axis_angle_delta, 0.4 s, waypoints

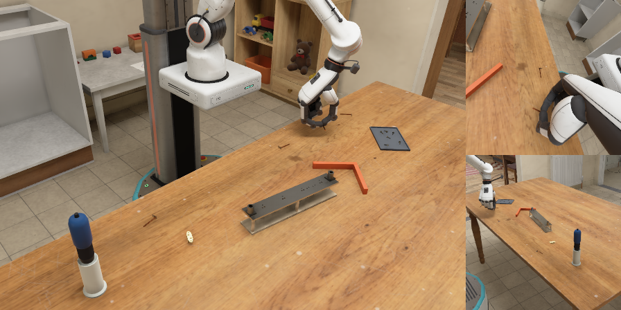R 551 90 41, 25 21 -94, -62 -71 -32, 0, tips 25 57 154, 27 75 156, 9 63 94, -14 59 84, -31 58 76. Base. Camera 1223 -973 717, -60 58 -55, 69 73 1

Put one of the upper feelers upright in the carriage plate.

position: 2.1 -2.5 0.6; rotation: 0.46 -0.06 -0.89 17.4; thumb: 0.0 0.3 -0.1; index: 0.0 -0.1 -0.1; middle: 0.0 0.0 0.0; ring: 0.0 0.0 0.0; little: 0.1 0.0 0.0
base: 0.0 0.0 0.0
